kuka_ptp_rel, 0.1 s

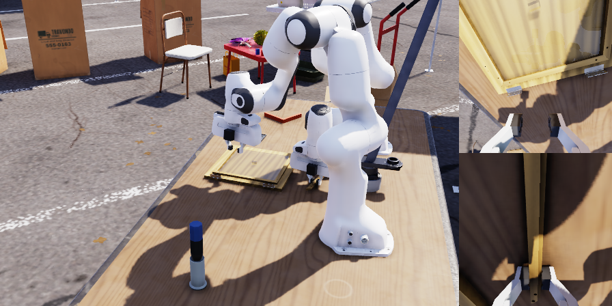R joints 55 24 12 148 -28 10 19, 184 45 18, 0 1 -100, -96 28 0, 14. L joints 31 12 2 137 -8 33 -71, 480 92 134, 2 7 -100, -93 36 1, 32. Camera 34 1705 901, 25 -87 -43, -96 -28 0

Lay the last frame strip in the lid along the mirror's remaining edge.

R: PTP_REL {A1 -3.56, A2 -2.47, A3 2.72, A4 0.97, A5 2.15, A6 1.64, A7 -3.01}
R: GRIP(11.5)
L: PTP_REL {A1 0.83, A2 -0.78, A3 -0.72, A4 -0.40, A5 0.17, A6 1.98, A7 8.11}
